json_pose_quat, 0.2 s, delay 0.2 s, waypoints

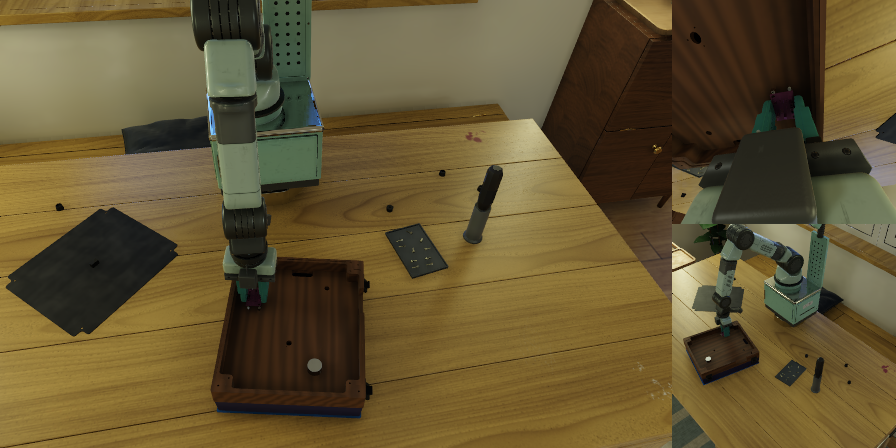R 417 -72 79, 0 1 -100, -22 -97 -1, 29. Camera 1063 -76 973, -66 17 -73, 20 98 5
{"arm": {"position": [0.417, -0.072, 0.079], "rotation": [0.003, -0.994, 0.113, 0.000], "gripper": 0.029}}

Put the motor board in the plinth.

{"arm": {"position": [0.418, -0.072, 0.074], "rotation": [0.000, -0.994, 0.113, 0.002], "gripper": 0.024}}
